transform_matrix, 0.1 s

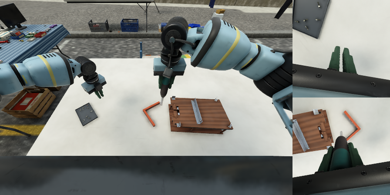R 486 -83 278, -1 0 -100, 0 100 0, 32. L 561 279 116, -2 0 -100, 78 -62 -2, 8. Base. Camera 157 0 609, 62 0 -78, 0 -100 0
right matrix: -1.000 0.001 -0.007 0.486 0.001 1.000 -0.003 -0.083 0.007 -0.003 -1.000 0.278; gripper: 0.032
left matrix: 0.621 0.783 -0.023 0.561 0.784 -0.621 0.004 0.279 -0.011 -0.020 -1.000 0.116; gripper: 0.008
base: 0.000 0.000 0.000

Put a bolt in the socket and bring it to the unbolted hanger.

right matrix: -1.000 0.001 -0.007 0.486 0.001 1.000 -0.003 -0.083 0.007 -0.003 -1.000 0.279; gripper: 0.000
left matrix: 0.340 0.940 -0.023 0.552 0.940 -0.341 -0.003 0.292 -0.011 -0.020 -1.000 0.110; gripper: 0.009
